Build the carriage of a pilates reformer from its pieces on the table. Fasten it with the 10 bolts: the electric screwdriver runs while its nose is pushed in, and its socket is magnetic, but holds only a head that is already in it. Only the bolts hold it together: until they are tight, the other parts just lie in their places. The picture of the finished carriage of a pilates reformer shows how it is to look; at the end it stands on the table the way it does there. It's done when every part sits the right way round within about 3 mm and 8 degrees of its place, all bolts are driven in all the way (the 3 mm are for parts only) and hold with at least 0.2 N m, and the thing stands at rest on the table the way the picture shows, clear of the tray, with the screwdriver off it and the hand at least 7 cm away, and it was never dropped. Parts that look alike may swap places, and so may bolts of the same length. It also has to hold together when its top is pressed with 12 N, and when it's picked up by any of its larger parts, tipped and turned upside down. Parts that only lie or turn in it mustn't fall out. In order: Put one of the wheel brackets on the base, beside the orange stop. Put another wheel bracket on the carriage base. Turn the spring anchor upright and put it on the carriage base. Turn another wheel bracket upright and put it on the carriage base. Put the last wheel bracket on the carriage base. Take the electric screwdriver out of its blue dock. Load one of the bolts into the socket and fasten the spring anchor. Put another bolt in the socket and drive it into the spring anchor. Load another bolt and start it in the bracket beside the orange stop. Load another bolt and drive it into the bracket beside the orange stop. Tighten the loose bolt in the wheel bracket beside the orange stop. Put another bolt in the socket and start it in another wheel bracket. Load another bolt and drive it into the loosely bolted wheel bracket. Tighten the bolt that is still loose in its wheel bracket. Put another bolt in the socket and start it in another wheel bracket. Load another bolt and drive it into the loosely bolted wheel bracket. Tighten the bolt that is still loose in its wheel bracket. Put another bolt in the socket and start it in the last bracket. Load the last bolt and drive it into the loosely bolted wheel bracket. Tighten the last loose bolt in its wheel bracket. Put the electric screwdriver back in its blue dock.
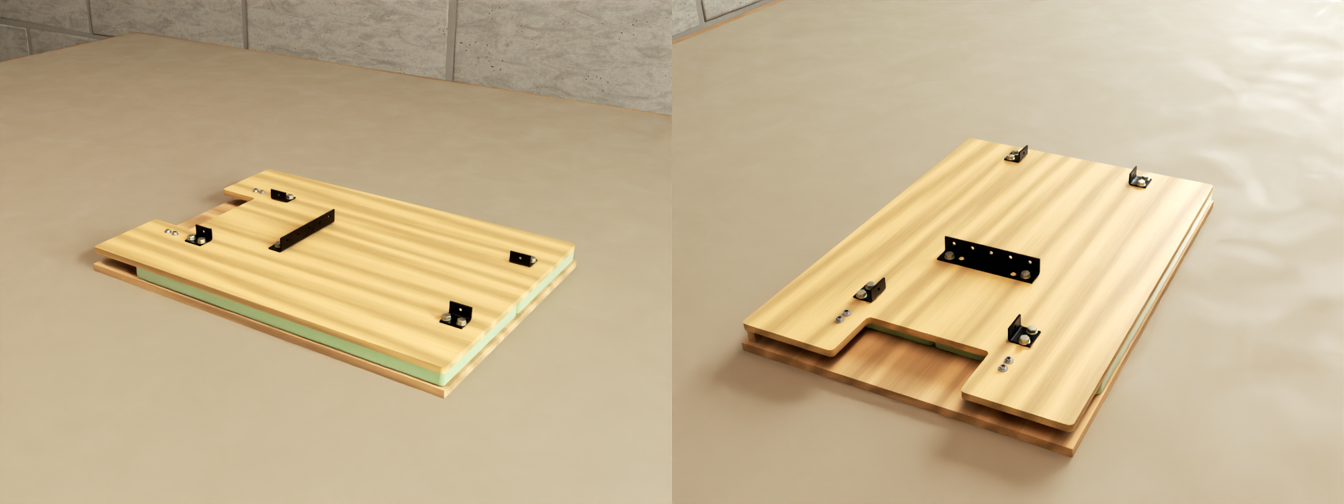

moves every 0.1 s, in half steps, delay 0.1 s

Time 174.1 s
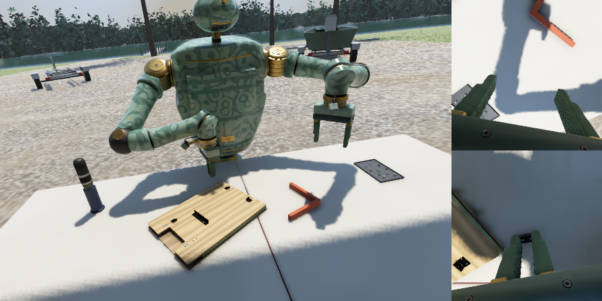C526 R478626457499600502458498591015e406576443 L580590433500600498421501561081e621548491

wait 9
R499496494500502500500
R498492485500506500500
R497484469500514500500
R495476449500522500500
R492468432500530500500
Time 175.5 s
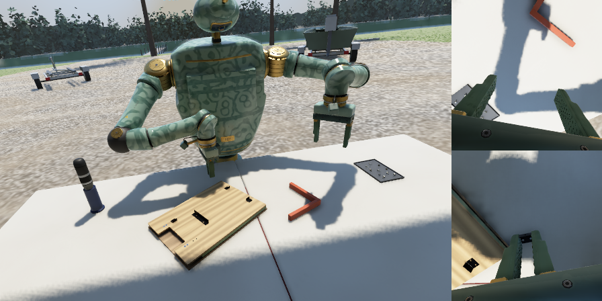C526 R478625453499600502463498593015e405574441 L579590433500600498421501561081e621548491

R489464420500536500500
R490466415498538501500
R489470413498538501500
R491476412500538500500
R494484408500540500500
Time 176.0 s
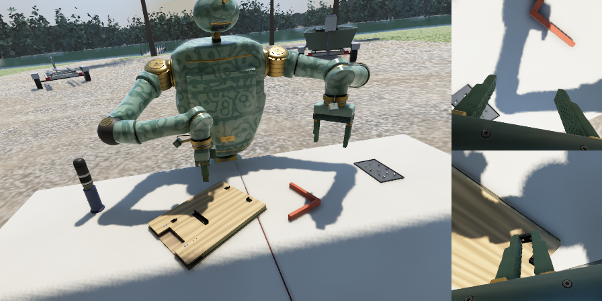C526 R475616431499600502495498600015e401564437 L579590433500600498421501561081e621548491

R493490404498542501500
R490496403498542501500e515496491
R489502404497540499500
R490508406497540499500
R491514407498540501500
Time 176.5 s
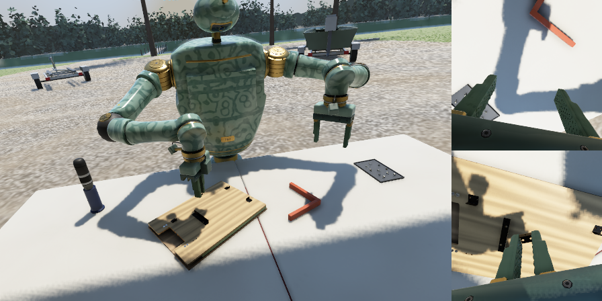C526 R472614404500600503534497594015e405561434 L579590433500600498421501561081e621548491

R492520409498538501500
R491524416497536502500
R492524428496532500500
R494520443497524499500
R497512460498516501500
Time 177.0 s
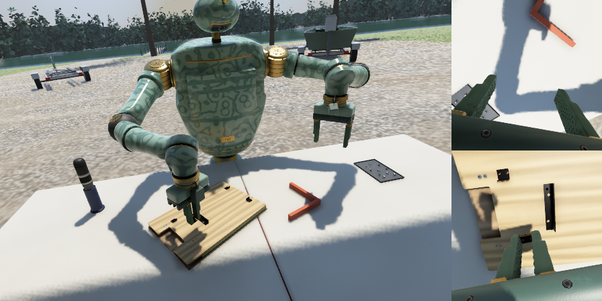C526 R469620381500600503564498577015e416561431 L579590433500600498421501561081e621548491

R499506479498508501500
hold
R500500500
hold
hold
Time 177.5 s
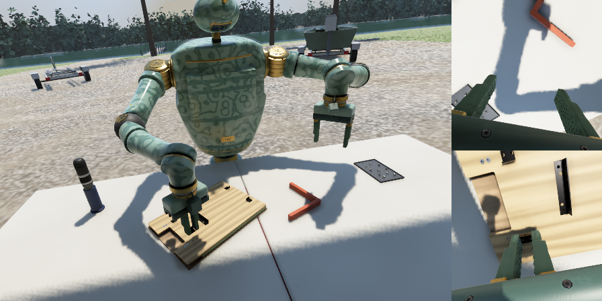C526 R468621375500600502570498572015e420561430 L579590433500600498421501561081e621548491

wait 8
R498500501
R500504500
R502508499
R503512498
R502516496
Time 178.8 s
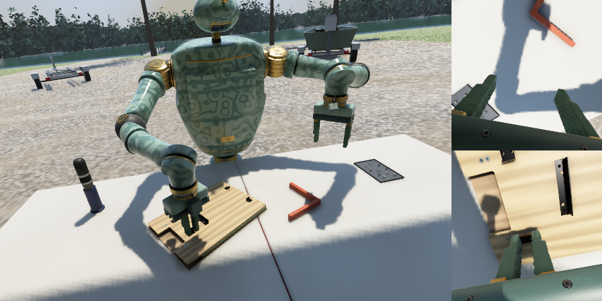C526 R468622375500600502570498572015e421562430 L579590433500600498421501561081e621548491

R500518496
R500516496
R502512499
R502508499
R500506500
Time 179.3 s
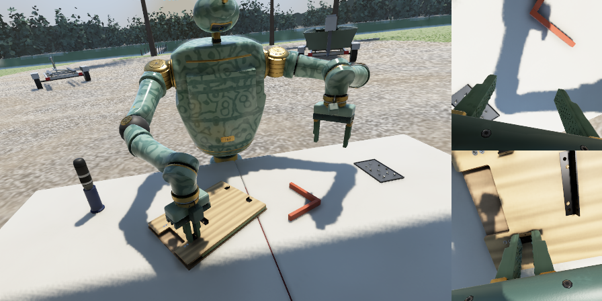C526 R469627374500600502570498572015e423563430 L579590433500600498421501561081e621548491

hold
R499502503
hold
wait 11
R500504500500500500514
R500504500500500500510
